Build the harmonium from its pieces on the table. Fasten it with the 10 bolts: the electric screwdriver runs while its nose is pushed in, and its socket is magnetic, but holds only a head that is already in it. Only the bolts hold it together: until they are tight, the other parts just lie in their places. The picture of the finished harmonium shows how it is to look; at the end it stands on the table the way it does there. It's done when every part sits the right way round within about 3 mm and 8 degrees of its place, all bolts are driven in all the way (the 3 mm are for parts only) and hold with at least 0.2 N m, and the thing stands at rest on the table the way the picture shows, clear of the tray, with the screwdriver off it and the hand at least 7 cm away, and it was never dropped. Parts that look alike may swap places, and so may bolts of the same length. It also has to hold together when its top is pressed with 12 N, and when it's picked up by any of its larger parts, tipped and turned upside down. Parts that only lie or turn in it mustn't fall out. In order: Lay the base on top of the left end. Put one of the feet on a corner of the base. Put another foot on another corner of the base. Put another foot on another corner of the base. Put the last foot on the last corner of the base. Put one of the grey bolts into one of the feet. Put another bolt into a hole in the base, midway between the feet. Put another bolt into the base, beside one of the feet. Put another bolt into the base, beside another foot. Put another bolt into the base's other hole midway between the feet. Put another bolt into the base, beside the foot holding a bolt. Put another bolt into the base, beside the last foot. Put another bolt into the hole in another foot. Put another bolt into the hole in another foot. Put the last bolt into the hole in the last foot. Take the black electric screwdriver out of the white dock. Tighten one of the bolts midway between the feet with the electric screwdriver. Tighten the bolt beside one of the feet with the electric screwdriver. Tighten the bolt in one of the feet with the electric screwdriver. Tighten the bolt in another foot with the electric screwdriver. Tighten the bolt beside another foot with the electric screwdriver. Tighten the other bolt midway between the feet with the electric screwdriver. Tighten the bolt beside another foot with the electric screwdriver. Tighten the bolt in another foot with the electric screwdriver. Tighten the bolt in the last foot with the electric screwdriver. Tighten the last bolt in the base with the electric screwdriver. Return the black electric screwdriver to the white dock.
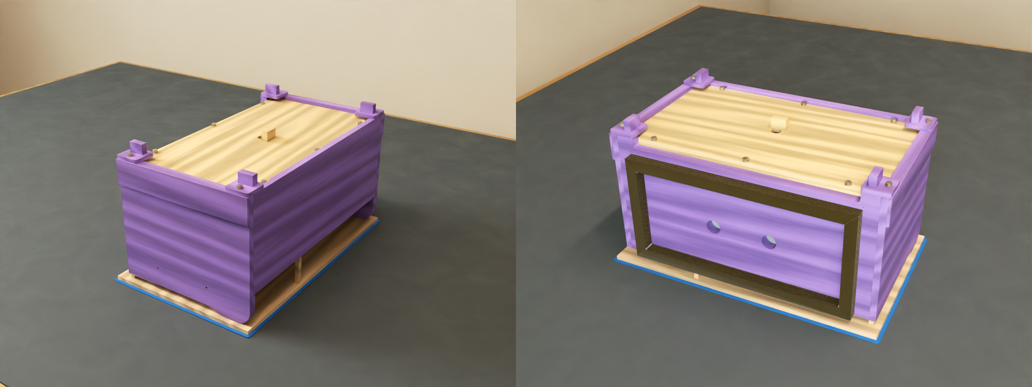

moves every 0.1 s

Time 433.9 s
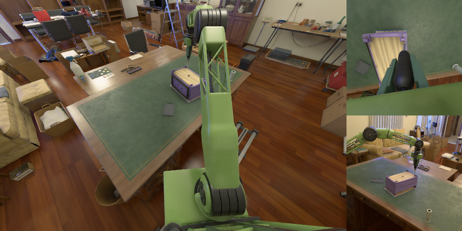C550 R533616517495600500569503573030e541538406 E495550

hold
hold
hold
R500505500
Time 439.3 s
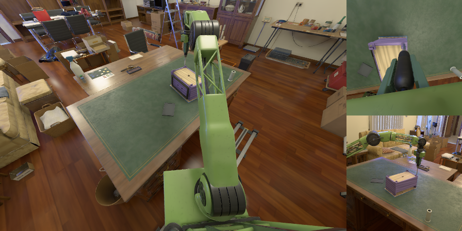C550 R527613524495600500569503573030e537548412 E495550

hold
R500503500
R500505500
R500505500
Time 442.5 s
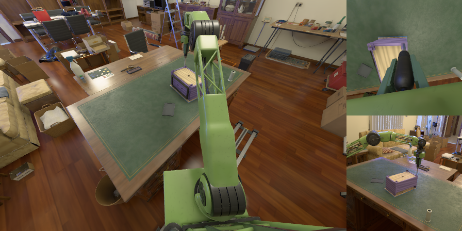C550 R527614524495600501569503573030e537548412 E495550

hold
hold
hold
hold
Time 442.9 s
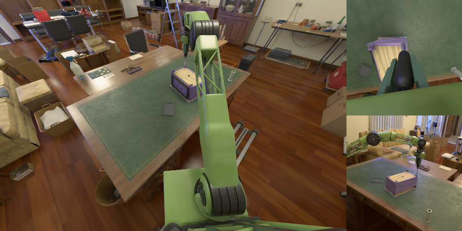C550 R527615524495600501569503573030e537548412 E495550

hold
hold
hold
hold
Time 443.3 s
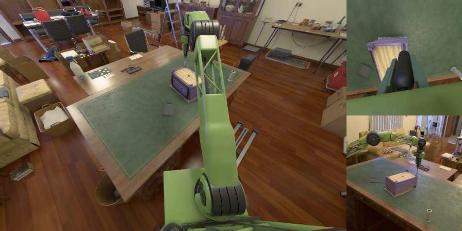C550 R527615524495600501569503573030e537548412 E495550

hold
hold
hold
hold
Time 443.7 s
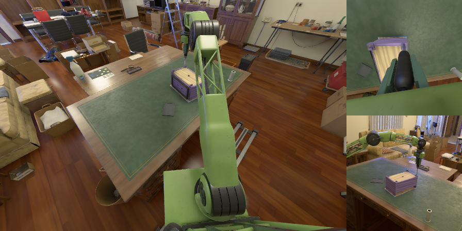C550 R527615524495600501568503573030e537548412 E495550

hold
hold
hold
hold
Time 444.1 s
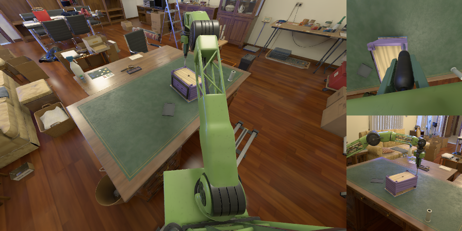C550 R527615524495600501569503573030e537548412 E495550

hold
hold
hold
hold
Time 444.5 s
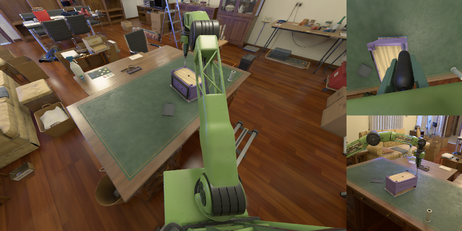C550 R527615524495600501569503573030e537548412 E495550

hold
hold
hold
R500504500
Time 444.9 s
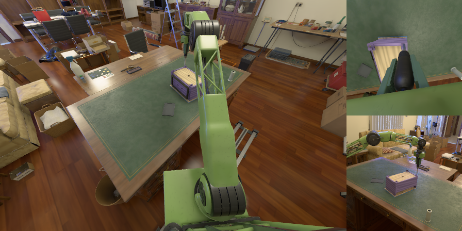C550 R527615524495600501569503573030e537548412 E495550

R500499500
R500494500
R499489499
R496481496
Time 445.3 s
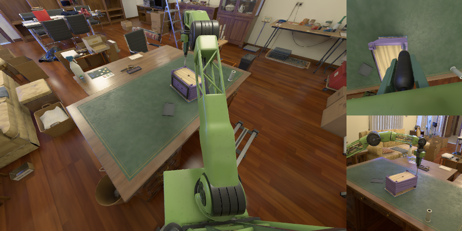C550 R527611524496600500569503573030e537548412 E495550

R485477489
R473481482
R462486475
R458491471
